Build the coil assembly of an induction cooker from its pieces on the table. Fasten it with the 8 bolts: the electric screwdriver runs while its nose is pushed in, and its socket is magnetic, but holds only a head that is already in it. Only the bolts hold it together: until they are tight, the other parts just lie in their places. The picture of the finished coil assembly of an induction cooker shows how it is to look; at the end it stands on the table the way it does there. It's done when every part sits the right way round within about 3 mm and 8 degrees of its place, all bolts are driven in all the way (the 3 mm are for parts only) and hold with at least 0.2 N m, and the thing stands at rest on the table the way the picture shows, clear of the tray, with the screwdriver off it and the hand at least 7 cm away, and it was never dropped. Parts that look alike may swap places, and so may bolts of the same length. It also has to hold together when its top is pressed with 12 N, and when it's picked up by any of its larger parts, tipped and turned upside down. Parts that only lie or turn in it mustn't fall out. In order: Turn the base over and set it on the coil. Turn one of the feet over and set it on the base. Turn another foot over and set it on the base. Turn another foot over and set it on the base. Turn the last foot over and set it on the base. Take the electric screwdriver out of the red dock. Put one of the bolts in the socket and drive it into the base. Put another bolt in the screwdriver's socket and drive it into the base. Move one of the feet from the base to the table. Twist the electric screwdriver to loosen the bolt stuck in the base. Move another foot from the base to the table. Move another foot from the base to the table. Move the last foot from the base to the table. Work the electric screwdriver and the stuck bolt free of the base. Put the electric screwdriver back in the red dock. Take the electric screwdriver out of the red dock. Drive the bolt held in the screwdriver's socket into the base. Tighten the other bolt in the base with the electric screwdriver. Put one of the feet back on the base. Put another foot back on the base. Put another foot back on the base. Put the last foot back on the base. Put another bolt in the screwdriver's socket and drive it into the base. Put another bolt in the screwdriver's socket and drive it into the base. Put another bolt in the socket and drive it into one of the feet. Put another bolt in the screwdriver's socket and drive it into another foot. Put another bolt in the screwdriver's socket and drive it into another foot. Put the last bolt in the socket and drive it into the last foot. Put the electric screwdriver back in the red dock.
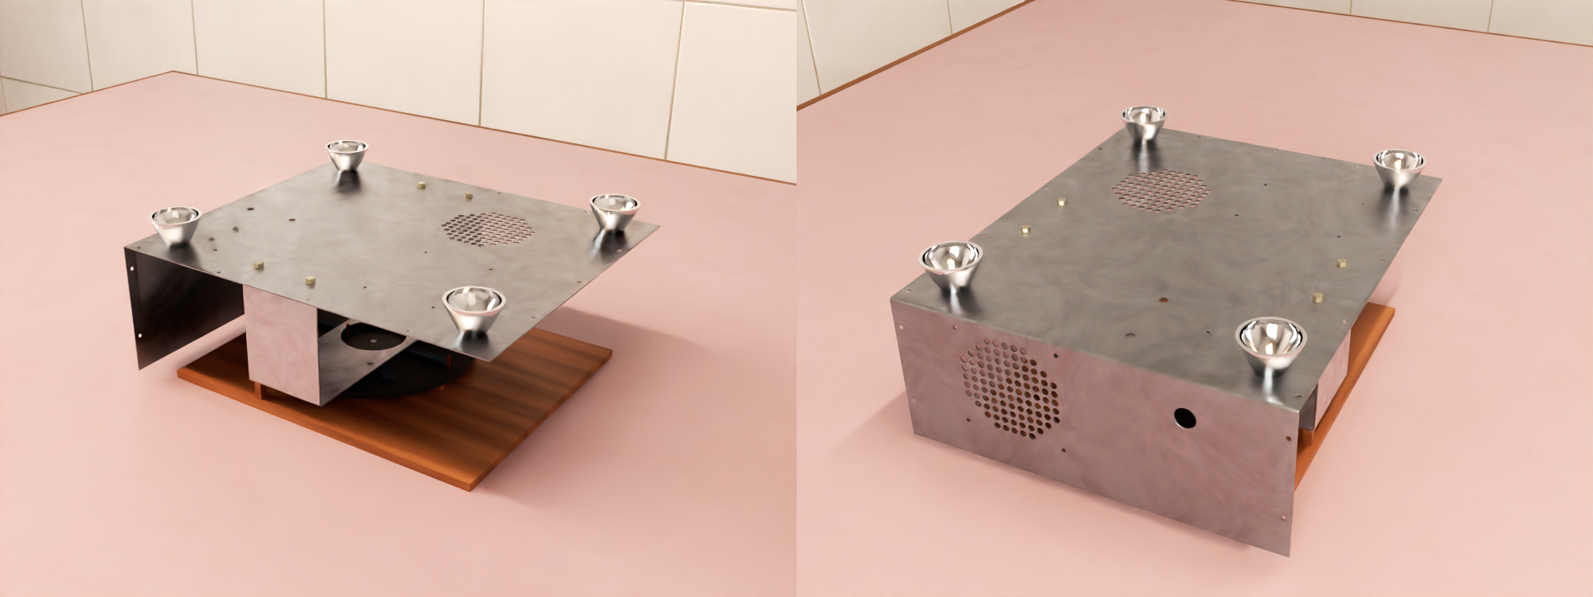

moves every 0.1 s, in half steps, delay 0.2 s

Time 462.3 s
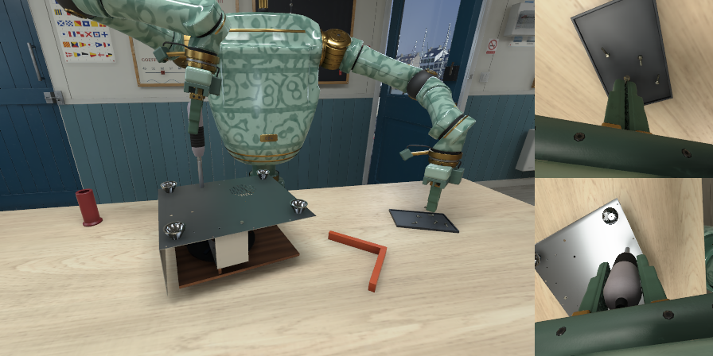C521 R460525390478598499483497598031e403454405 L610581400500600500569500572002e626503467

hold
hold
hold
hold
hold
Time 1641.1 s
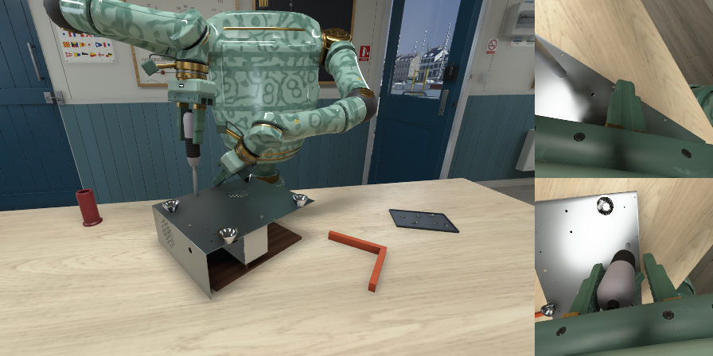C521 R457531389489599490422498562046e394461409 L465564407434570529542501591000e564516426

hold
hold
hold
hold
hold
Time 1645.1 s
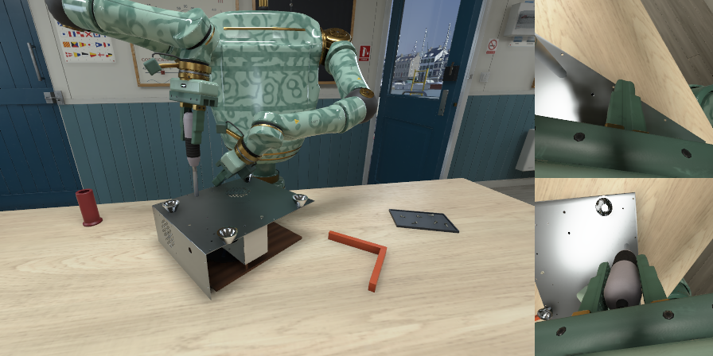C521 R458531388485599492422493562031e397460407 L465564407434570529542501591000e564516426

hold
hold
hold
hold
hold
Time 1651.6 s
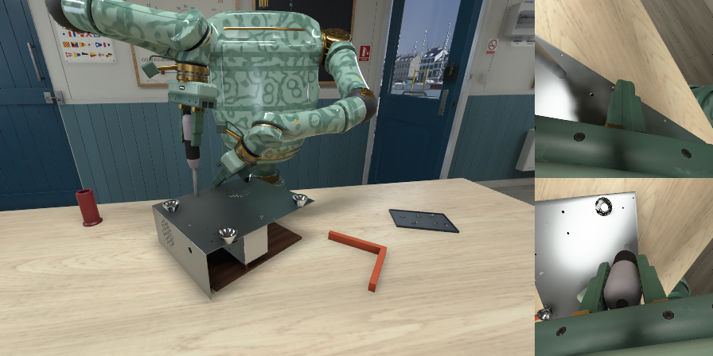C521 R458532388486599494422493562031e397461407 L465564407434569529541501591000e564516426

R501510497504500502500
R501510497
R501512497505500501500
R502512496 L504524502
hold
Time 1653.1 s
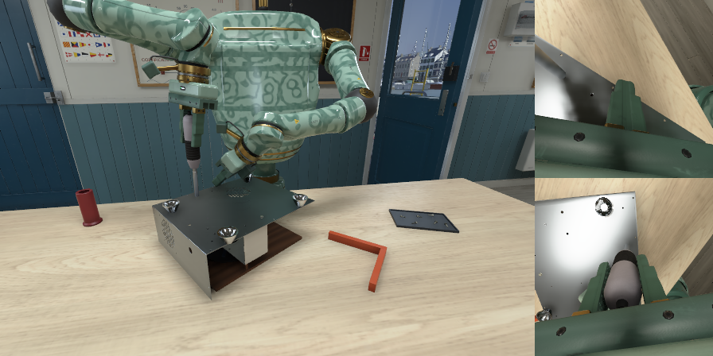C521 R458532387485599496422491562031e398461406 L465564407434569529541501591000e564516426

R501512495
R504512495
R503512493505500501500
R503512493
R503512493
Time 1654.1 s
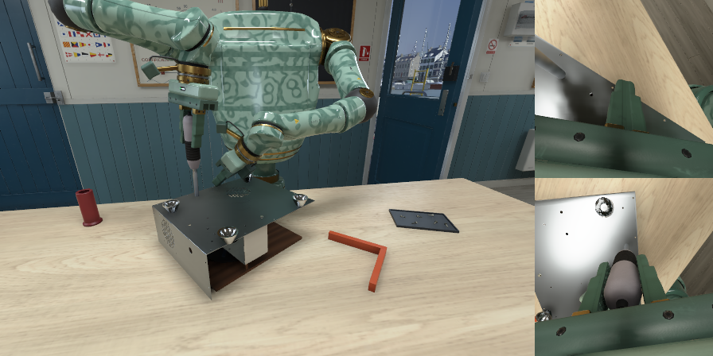C521 R458532386484599499422489562031e399461406 L465564407434570529541501591000e564516426

hold
hold
hold
hold
R504510495504500502500
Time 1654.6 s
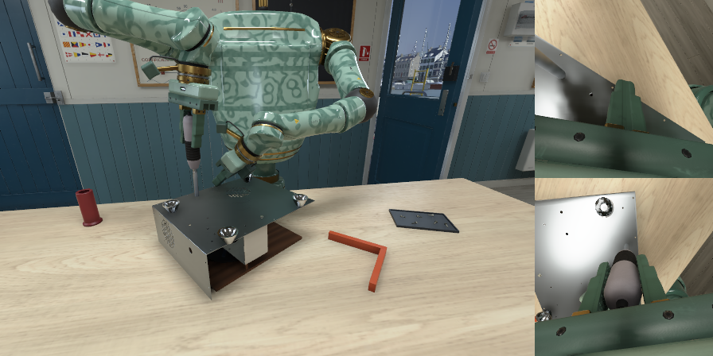C521 R458532386484599499422489562031e399461406 L465564407434570529541501591000e564516426

R506510494
R505510492505498504500
R507510491
R507510491503500505500
hold
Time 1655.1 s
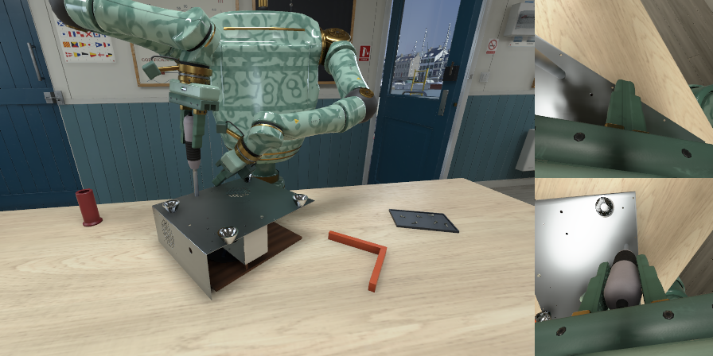C521 R459532386483599499422487562031e401461405 L465564407435570529541501591000e564516426

hold
hold
hold
hold
hold
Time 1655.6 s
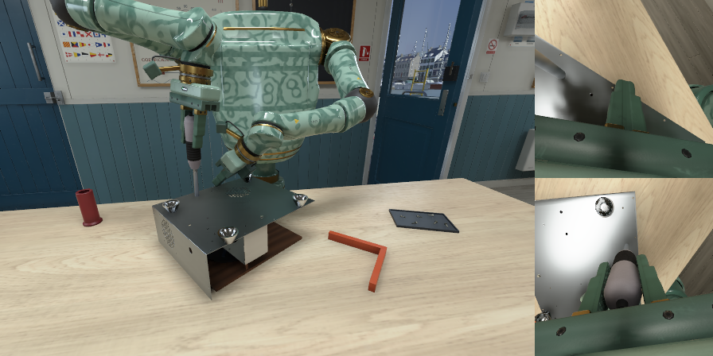C521 R459532386483598499423487562031e401461405 L465564407435570529541501591000e564516426

hold
hold
hold
hold
R506512490
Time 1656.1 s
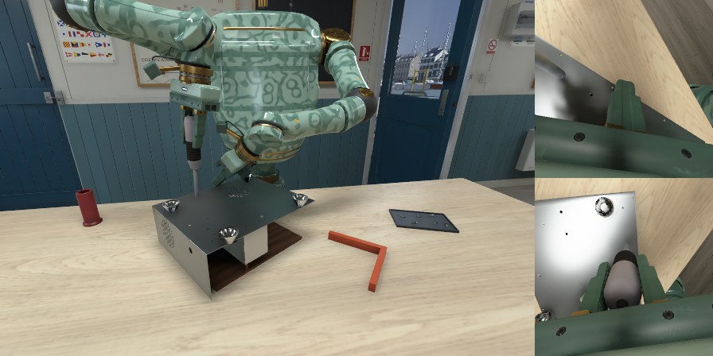C521 R459532386483598500423487562031e401461405 L465564407435570529541501591000e564516426

R507512489505500504500
R507512489
R507512489504498502500
R509512488 L503524501
R509512488505500501500
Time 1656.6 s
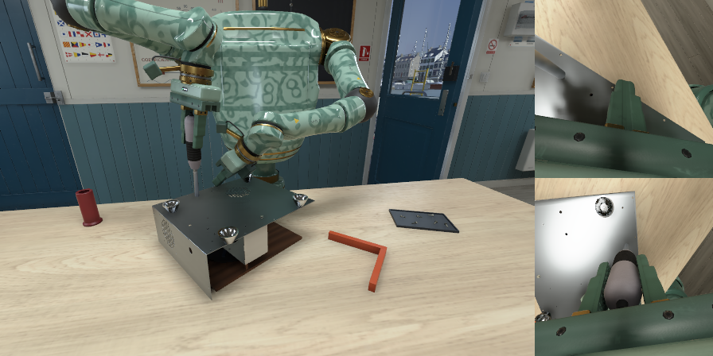C521 R459532386482598500423486562031e402461404 L465564407435570529541501591000e564516426

R509512488504500502500
R509510488
R507510489504498502490
hold
hold
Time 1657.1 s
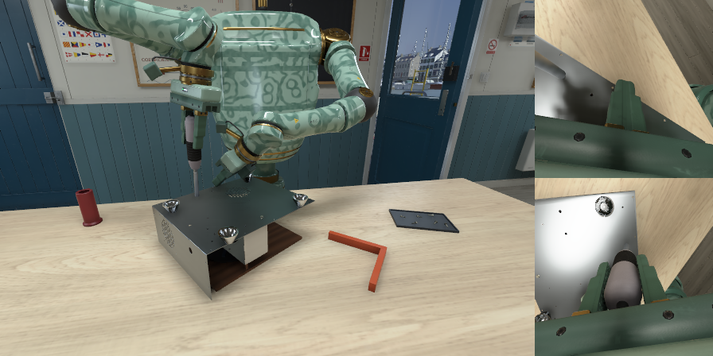C521 R459533385482598501423485562031e402461404 L465564407435570529541501591000e564516426

R509508488
R509508488502500503500
hold
hold
hold
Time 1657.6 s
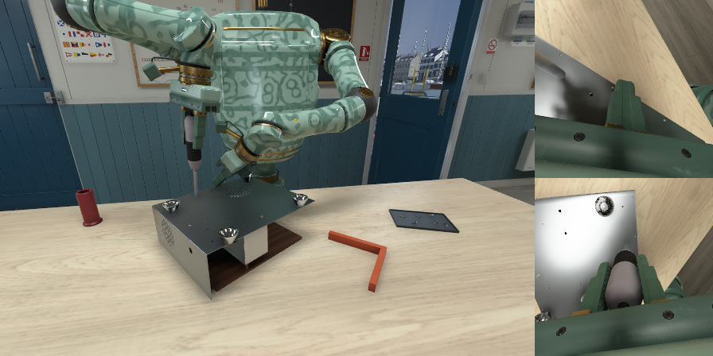C521 R459533385483598502423485562031e402461404 L465564407435570529541501591000e564516426

hold
hold
hold
hold
hold
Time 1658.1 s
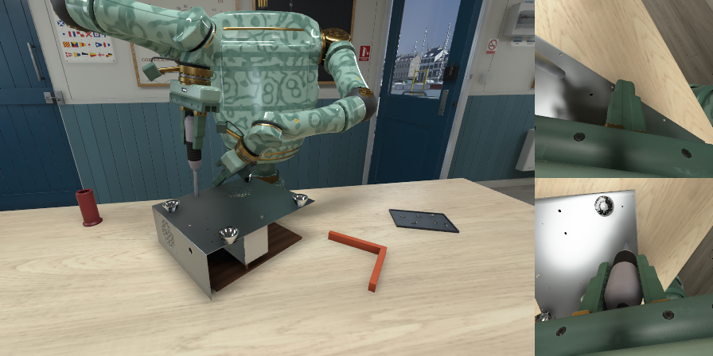C521 R459533385483599502423485562031e402461404 L465564407435570529541501591000e564516426

R509508488
R508508486504498502500
R509508483505498504500
R509510483505500504500
R509510483507500503500
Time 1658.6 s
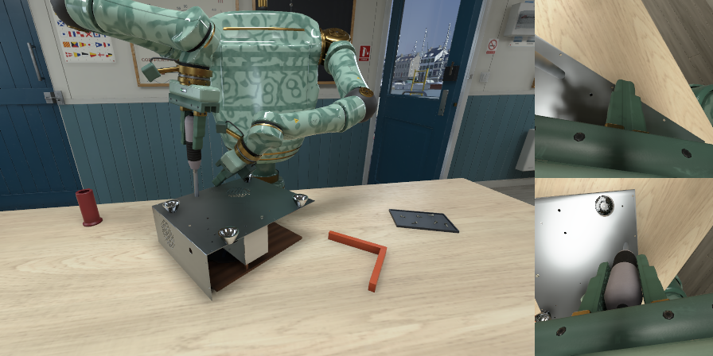C521 R459533385483599503422485561031e402461404 L465564407435570529541501591000e564516426

R509510483
hold
hold
R510510485505500504500
hold
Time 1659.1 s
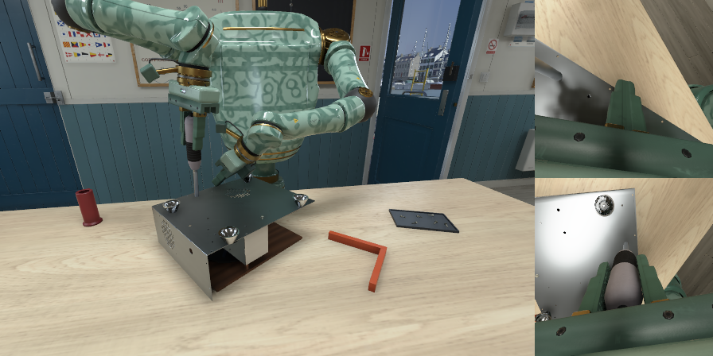C521 R459533385484599504422485561032e402461404 L465564408435570529542501591000e564516426

R508510486
hold
hold
hold
hold
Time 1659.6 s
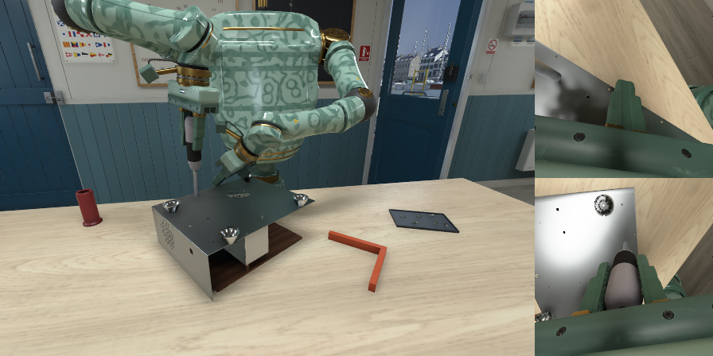C521 R459533384484599505423485561032e402462404 L465564408434570529541501591000e564516426

hold
hold
hold
hold
hold
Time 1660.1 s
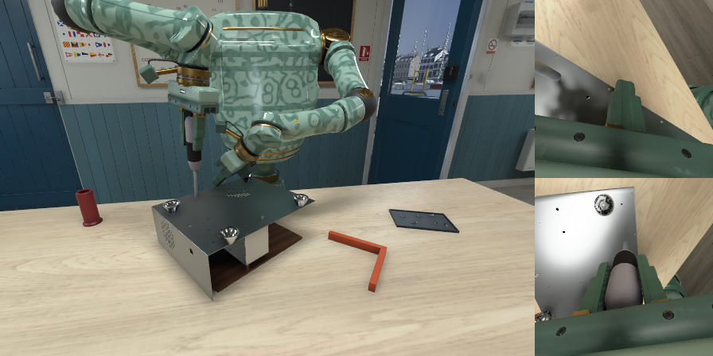C521 R459533384485599505422485561032e402462404 L465564408434570529541501591000e564516426

hold
hold
hold
hold
hold
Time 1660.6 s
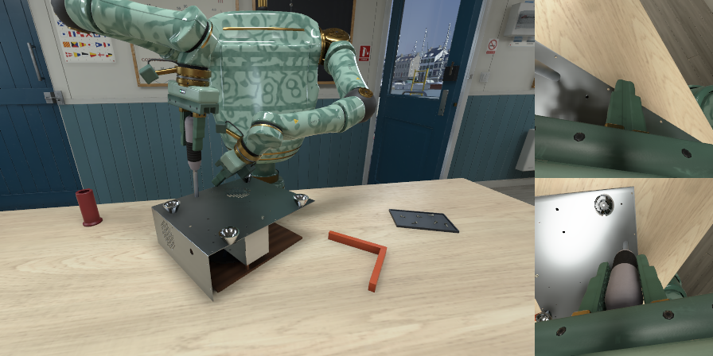C521 R459533384485599505422485561032e402462404 L465564408434570529541501591000e564516426

hold
hold
hold
hold
hold
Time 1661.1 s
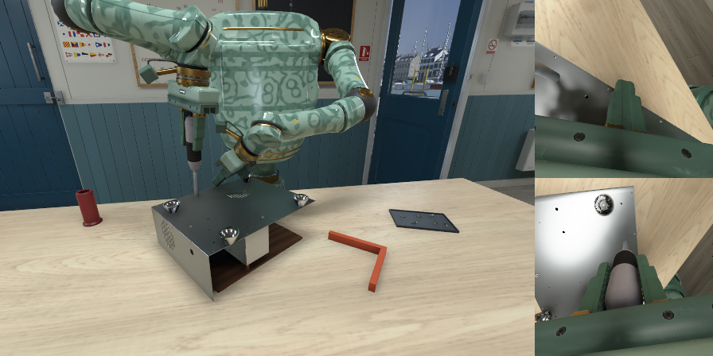C521 R459533384485599505422485561032e402462404 L465564408435570529541501591000e564516426

hold
hold
hold
hold
hold
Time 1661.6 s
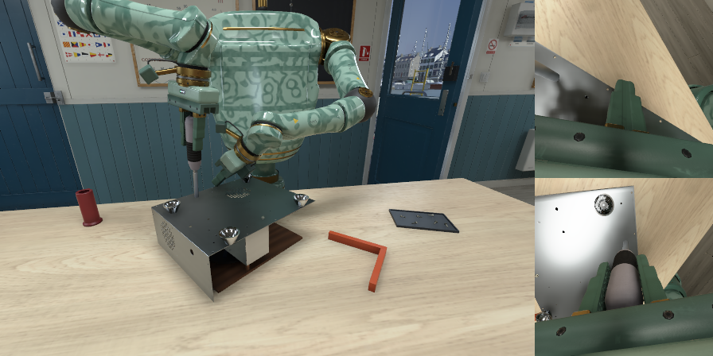C521 R459533384485599505422485561032e402462404 L465564408435570529542501591000e564516426

hold
hold
hold
hold
hold
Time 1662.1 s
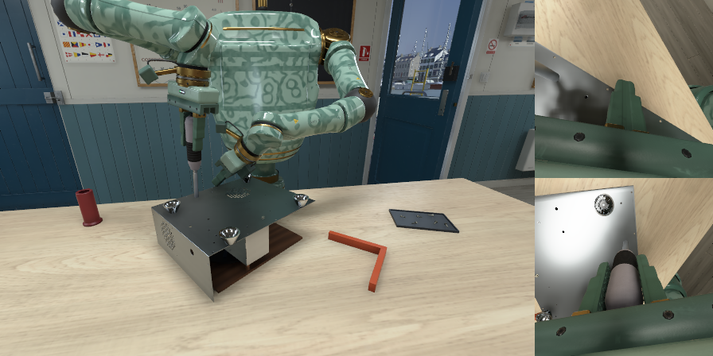C521 R459533384485599505422485561032e402462404 L465564408434570529542501591000e564516426

hold
hold
hold
hold
hold
